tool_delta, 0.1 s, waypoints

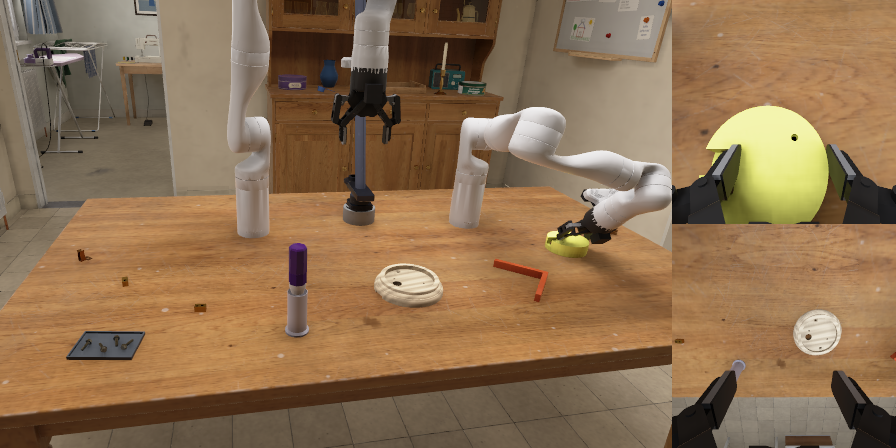R 72 232 1028, 0 100 0, 98 0 20, 85. L 699 534 1238, -8 71 70, 99 0 11, 76. Camera 578, 2 39 92, 100 -4 0

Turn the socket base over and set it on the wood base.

R500500500 L524500475500500500490
